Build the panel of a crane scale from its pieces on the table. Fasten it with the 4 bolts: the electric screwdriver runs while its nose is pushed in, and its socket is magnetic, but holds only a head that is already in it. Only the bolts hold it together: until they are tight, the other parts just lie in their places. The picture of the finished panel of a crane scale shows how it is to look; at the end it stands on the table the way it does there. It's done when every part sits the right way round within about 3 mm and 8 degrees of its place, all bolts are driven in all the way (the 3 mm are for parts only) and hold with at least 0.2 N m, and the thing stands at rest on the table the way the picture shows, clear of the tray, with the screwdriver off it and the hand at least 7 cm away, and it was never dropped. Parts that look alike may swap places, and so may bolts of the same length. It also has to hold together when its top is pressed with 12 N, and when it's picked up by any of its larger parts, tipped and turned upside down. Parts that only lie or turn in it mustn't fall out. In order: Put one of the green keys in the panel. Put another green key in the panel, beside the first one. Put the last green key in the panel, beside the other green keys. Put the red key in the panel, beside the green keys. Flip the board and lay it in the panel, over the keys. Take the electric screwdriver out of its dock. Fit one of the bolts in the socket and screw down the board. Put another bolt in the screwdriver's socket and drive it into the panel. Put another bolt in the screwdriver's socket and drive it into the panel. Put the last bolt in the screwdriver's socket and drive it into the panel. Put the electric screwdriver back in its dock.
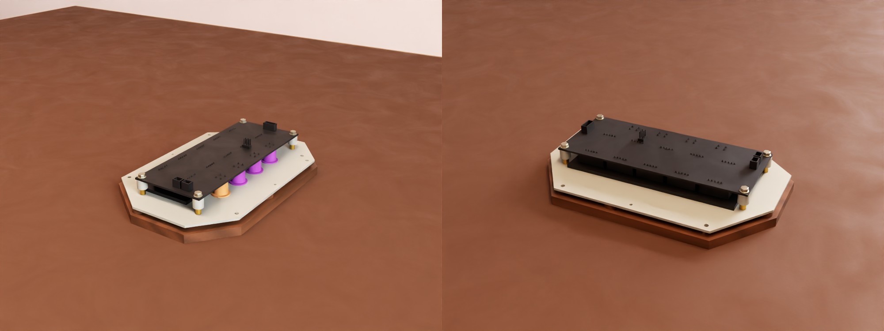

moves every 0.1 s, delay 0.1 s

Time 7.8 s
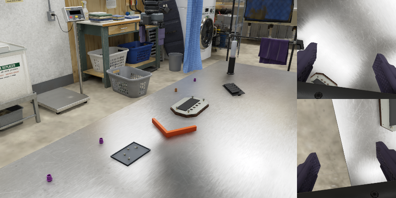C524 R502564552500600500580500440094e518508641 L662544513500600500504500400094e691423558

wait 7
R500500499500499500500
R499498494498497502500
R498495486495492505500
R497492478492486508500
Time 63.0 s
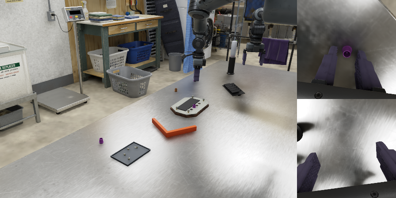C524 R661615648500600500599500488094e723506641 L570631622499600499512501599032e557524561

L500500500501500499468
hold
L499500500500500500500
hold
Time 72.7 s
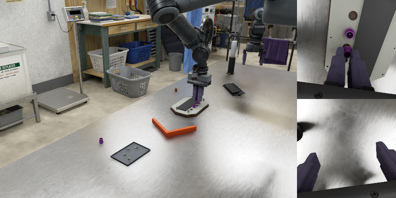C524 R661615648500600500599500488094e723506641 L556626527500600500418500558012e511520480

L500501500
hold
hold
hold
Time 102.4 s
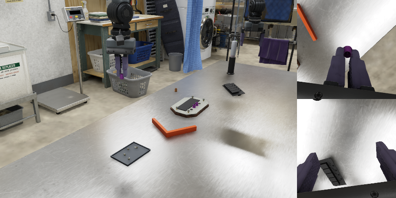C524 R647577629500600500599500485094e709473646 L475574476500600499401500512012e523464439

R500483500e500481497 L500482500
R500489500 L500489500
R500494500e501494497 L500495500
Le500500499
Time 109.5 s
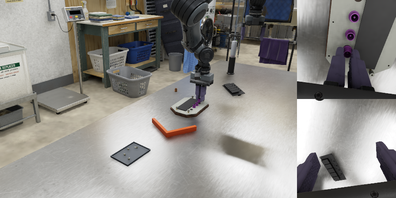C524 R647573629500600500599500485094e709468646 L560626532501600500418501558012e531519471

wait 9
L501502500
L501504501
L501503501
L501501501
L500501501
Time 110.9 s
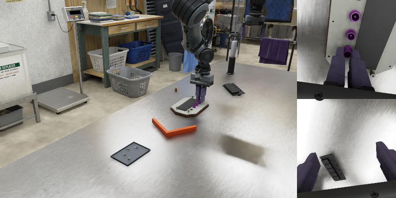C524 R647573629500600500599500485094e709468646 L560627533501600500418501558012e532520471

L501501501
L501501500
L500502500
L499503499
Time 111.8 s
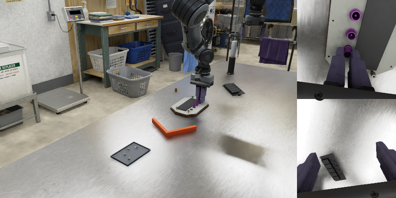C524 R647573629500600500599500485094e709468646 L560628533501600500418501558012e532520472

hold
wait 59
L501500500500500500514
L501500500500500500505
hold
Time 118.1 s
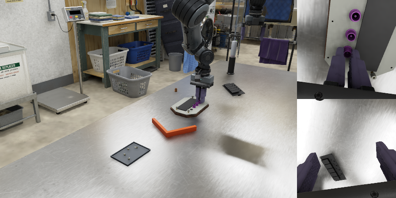C524 R647573629500600500599500485094e709468646 L560628533500600500418500558012e532521472

hold
hold
L499500500
hold
L499493500500502500500
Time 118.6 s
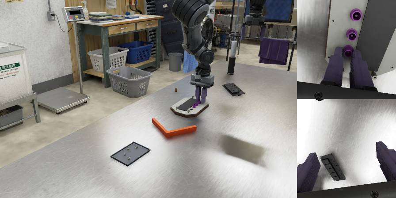C524 R647573629500600500599500485094e709468646 L560628533501600500418500558017e533521472

L499482501500506500515
L497476505500515500500
L495477511500526500500
L493480516500533500500
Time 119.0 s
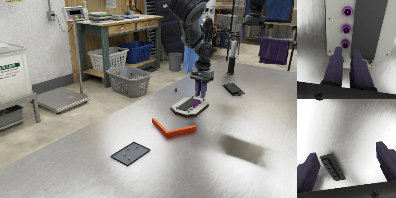C524 R647573629500600500599500485094e709468646 L559618536500600500439500579021e529517473

L491484519500535500500
L489487522500536500500
L488491524500536500500e492492524
L487494526500536500500
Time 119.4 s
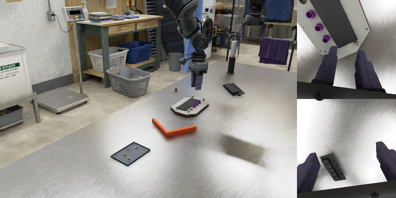C524 R647573629500600500599500485094e709468646 L554613546501600500490500600032e525514482

L486496526500536500500
L487498524500535500500
L486498523500535501500
L486499524500536501500
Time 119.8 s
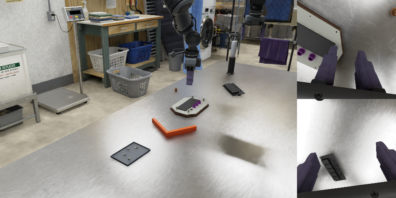C524 R647573629500600500599500485094e709468646 L547612557500600499543501590032e523511493

L487500525501536500500
L488502525500536500500
L488504524500536500500
L489505525500536500500
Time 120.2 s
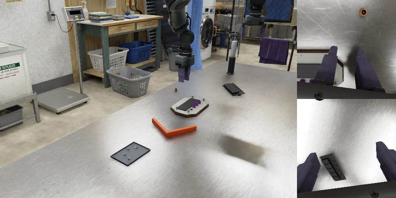C524 R647573629500600500599500485094e709468646 L542614568500600499584500554032e523509504

L489506523500536500500
L490510521501535500500
L491515517501534500500
L493517512500529500500
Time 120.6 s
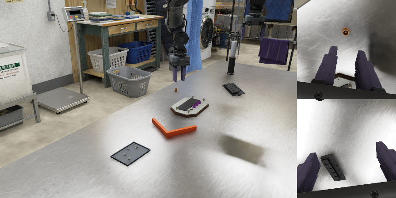C524 R647573629500600500599500485094e709468646 L538618575500600499600500510032e526508515

L496515508500522501500
L498510503500514501500
L499505500
hold
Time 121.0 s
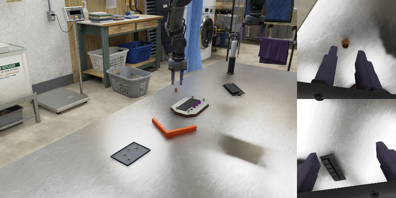C524 R647573629500600500599500485094e709468646 L537623577500600499599500487032e528508519

hold
hold
hold
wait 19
L499505500
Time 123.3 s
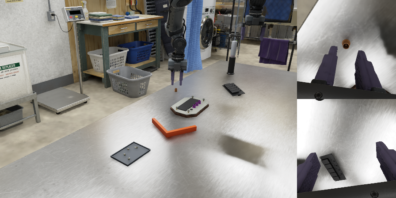C524 R647573629500600500599500485094e709468646 L536623577500600499599500488032e528508519

L498514499
L499519499
L500518500501500500500
L499512501
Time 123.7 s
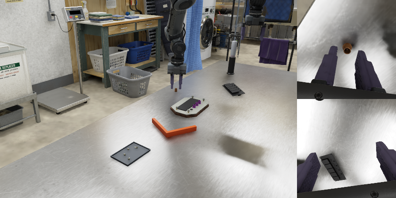C524 R647573629500600500599500485094e709468646 L536630577500600500599500488032e532512521

L499505500
hold
L500500500500500500468
L500500500
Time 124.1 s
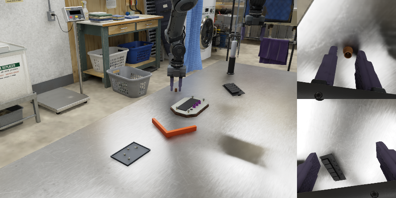C524 R647573629500600500599500485094e709468646 L536631577500600500599500488032e532512521

hold
hold
hold
hold
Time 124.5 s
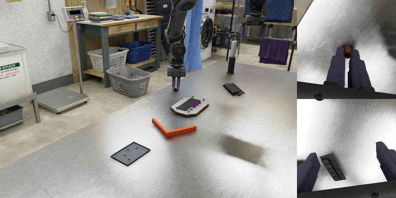C524 R647573629500600500599500485094e709468646 L536631577500600500599500488012e532512521

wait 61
L500494500500501500500
L500483499
L501474492500503500500
L503470480499506500500
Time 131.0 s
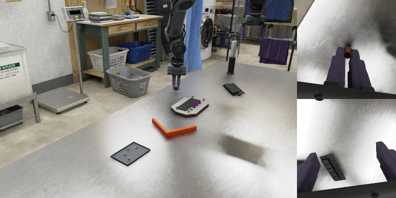C524 R647573629500600500599500485094e709468646 L536624576499600500599501485012e528509518

L505472468499508500500
L506478460499509499500
L507484455499509499500
L508489452499509500500
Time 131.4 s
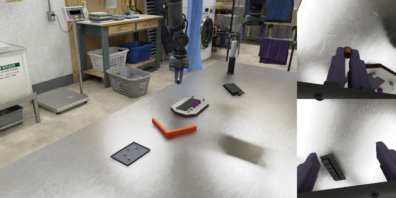C524 R647573629500600500599500485094e709468646 L538615562500600499597500474012e519502502

L508494451499509500500
L508497452500508500500
L507499453500508500500
L508501452499509500500
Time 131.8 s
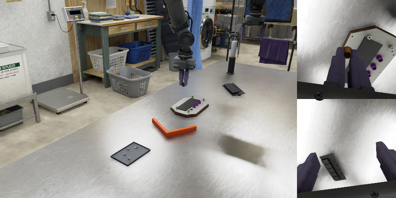C524 R647573629500600500599500485094e709468646 L543612538499600499592501460012e515497486

L508505453499509500500e498490470
L507510455500509500500
L506516459500509499500
L505522468500508499500
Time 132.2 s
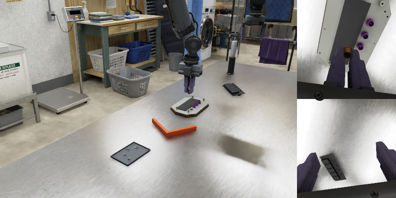C524 R647573629500600500599500485094e709468646 L546616518499600498585500447012e515494473

L503524480500506500500
L502522492
L500516499500501500500
L500508500
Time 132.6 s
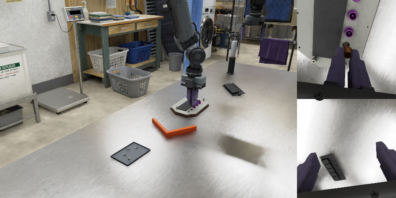C524 R647573629500600500599500485094e709468646 L547626513499600498582499442012e517498473

L499503500
hold
L500500500
hold
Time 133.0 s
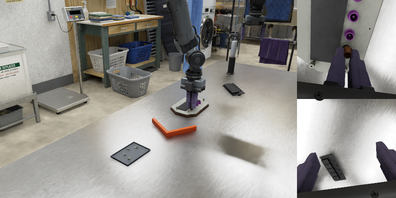C524 R647573629500600500599500485094e709468646 L547626513499600498582499442012e517499474

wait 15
L499502500
hold
L499502500
hold
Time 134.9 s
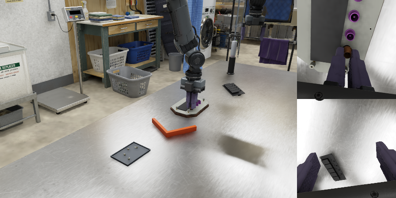C524 R647573629500600500599500485094e709468646 L547627513499600498582499442012e518499474

L500502500
L500502500
L499502500
L499502500
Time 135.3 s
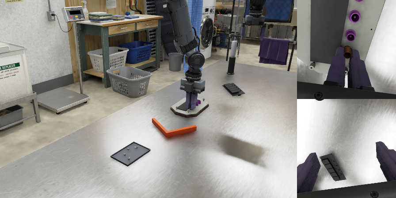C524 R647573629500600500599500485094e709468646 L546628513499600498582499442012e518500474

L500502500
L500502500
hold
hold
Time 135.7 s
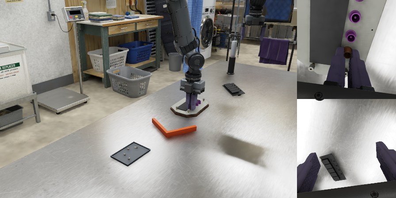C524 R647573629500600500599500485094e709468646 L546629513499600498582499442012e518500474

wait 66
L500500500500500500515
L500500500500500500506
hold
hold
R498502498 L500498500
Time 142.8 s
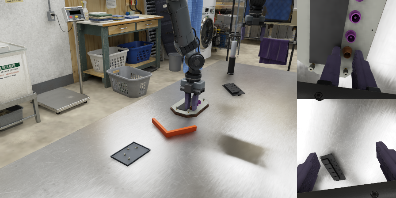C524 R647573629500600500599500485094e709468646 L547628513499600498582499442018e518500474

R492509490500499500500 L500488500
R485517481500498499460 L500479503
R478523474500498498460 L499477514
R474525470500497497460 L501479528501500500500
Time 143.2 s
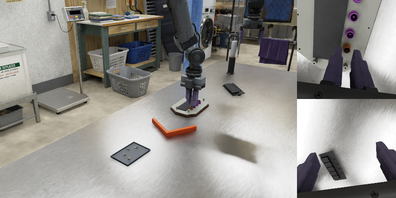C524 R639582620503600500599497487087e698473647 L547620517499600498582500442018e516497473

R473525468500496497500 L503485538
R473525466500496497466 L504490540
R472525467500496496500e445522489 L504494538500500500500
R470524468500496496500 L504495533e500505528
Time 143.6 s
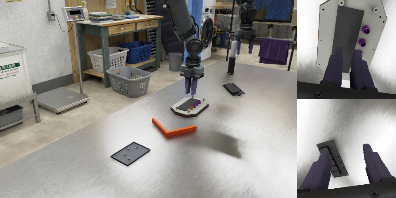C524 R629592607508600500599492493054e674484644 L548616533500600499582500442018e516499484

R471525468500495496500 L502496525
R474527469500495496500 L501496518
R475530469500495496500 L501498508
R476532470500495496500
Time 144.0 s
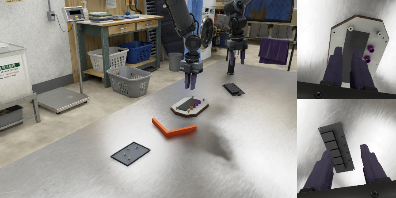C524 R617604593514599501599486500046e654495633 L549615541499600499582500442018e516500491

R479533474500495497500
R484533481500496497500 L500500500501500500500
R491529489500497497500
R496522495
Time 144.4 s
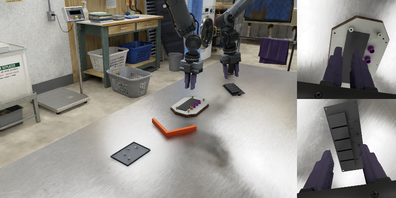C524 R610618584520598502598480507046e642505619 L548615541499600500582500442018e516499490

R499512499500499500500
R500505501
hold
hold
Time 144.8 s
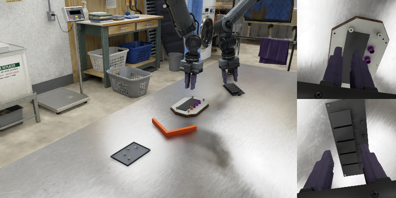C524 R610621583520598502598480507046e641507617 L548615541499600500582500442018e516499490

hold
hold
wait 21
R502508500
R505520499499500500500
